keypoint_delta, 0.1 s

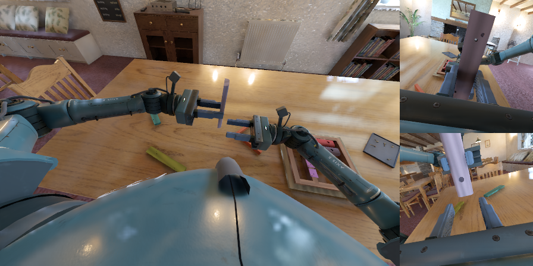R 102 348 284, -98 0 18, 18 0 98, 46. L 60 274 293, 98 0 -18, -18 0 -98, 31. Base. Camera 489, 0 80 60, 100 0 0

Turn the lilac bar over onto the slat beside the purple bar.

R487497504 L500500500505500530494500470
